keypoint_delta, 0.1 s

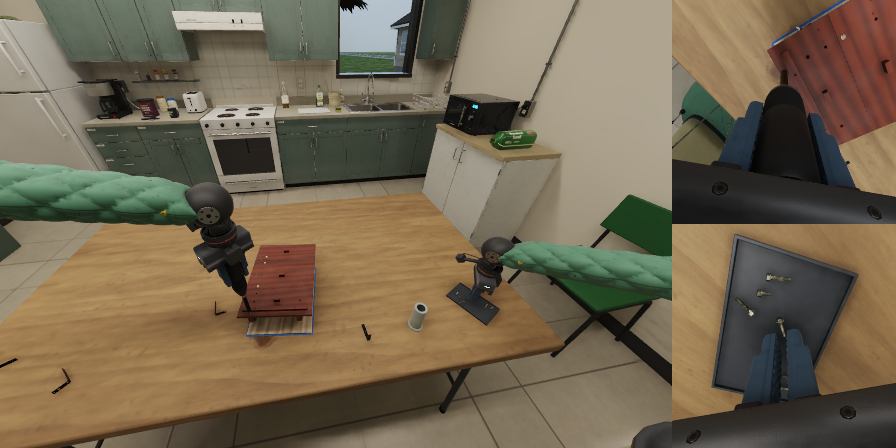R 489 697 518, 0 100 -1, 39 1 92, 7. L -251 454 394, 0 100 0, 65 0 76, 36. Base. Camera 1489, 0 60 80, 100 0 0

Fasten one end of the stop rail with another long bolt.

R500514500498500496501500505 L500503500477500474523501528 B500500500
